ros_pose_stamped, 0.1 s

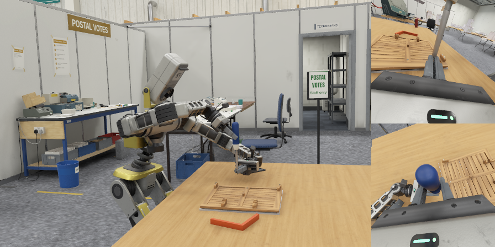R 488 45 246, 71 18 -68, 25 -97 0, 33. L 490 55 77, -1 -100 -4, -100 1 0, 3. Base. Camera 1326 -1593 529, -56 82 -12, 83 56 -4
right_pose: {position: {x: 0.4881, y: 0.0453, z: 0.2458}, orientation: {x: -0.909, y: -0.117, z: -0.396, w: 0.051}}
right_gripper: {position: 0.0328}
left_pose: {position: {x: 0.4900, y: 0.0551, z: 0.0773}, orientation: {x: 0.507, y: -0.514, z: 0.487, w: 0.491}}
left_gripper: {position: 0.0028}
base: {forward: 0.0000, left: 0.0000, turn_left: 0.000}

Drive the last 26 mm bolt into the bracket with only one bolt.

right_pose: {position: {x: 0.4881, y: 0.0453, z: 0.2443}, orientation: {x: -0.911, y: -0.117, z: -0.392, w: 0.050}}
right_gripper: {position: 0.0235}
left_pose: {position: {x: 0.4905, y: 0.0541, z: 0.0791}, orientation: {x: 0.505, y: -0.511, z: 0.490, w: 0.493}}
left_gripper: {position: 0.0049}
base: {forward: -0.0001, left: 0.0000, turn_left: 0.000}
